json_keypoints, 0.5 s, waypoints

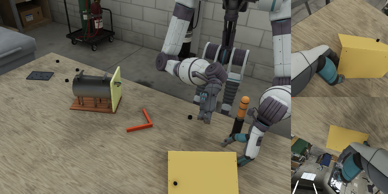R 660 78 234, 93 7 37, 35 20 -92, 40, tips 21 28 153, 30 88 155, 6 88 154. L 654 206 50, -2 -74 -67, -62 -52 59, 36, tips 21 -30 153, 30 -86 154, 6 -86 154. Base. Camera 1459 251 856, -71 -38 -58, -48 88 0
{"right": {"points": [549.3, 69.4, 189.3, 649.9, 72.2, 261.3, 671.0, 84.1, 206.2], "thumb": [21.4, 27.7, 153.2], "index": [29.8, 88.3, 154.7], "middle": [5.7, 88.5, 154.4]}, "left": {"points": [656.8, 294.9, 130.8, 637.0, 191.8, 66.3, 671.8, 220.8, 33.5], "thumb": [21.5, -29.8, 153.3], "index": [29.7, -86.0, 154.4], "middle": [6.0, -86.2, 154.4]}, "base": [0.0, 0.0, 0.000]}

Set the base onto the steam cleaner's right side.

{"right": {"points": [549.4, 69.5, 189.3, 650.0, 72.3, 261.3, 671.1, 84.3, 206.2], "thumb": [21.5, 28.1, 153.5], "index": [29.8, 88.5, 154.7], "middle": [5.8, 87.6, 154.5]}, "left": {"points": [666.0, 275.6, 129.7, 646.0, 172.4, 65.3, 681.0, 201.5, 32.3], "thumb": [21.6, -29.4, 153.3], "index": [29.7, -86.2, 154.0], "middle": [6.0, -86.1, 154.5]}}
